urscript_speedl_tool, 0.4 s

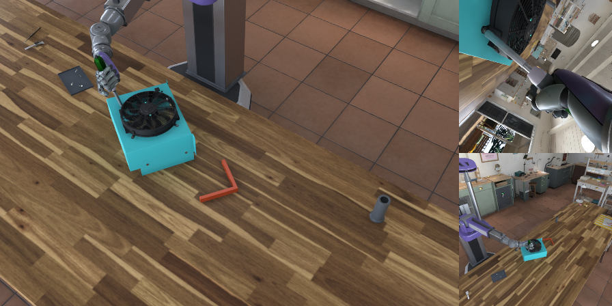R -420 1080 1136, -43 20 -88, 90 0 -44, 0, tips 34 66 101, 18 32 75, 5 29 74, -8 26 69, -18 29 65. Base. Camera 1344, 0 77 63, 100 0 0

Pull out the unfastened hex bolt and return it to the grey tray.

speedl(in_tool([0.000, -0.002, -0.003, 0.00, 0.00, 0.00]), a=5)
rq_move(255)
set_thumb([0.003, -0.004, 0.002])
set_index([0.000, 0.000, 0.000])
set_middle([0.000, 0.000, 0.000])
set_ring([0.000, 0.000, 0.000])
set_little([-0.003, -0.002, -0.002])
set_base([0.000, 0.000, 0.000])
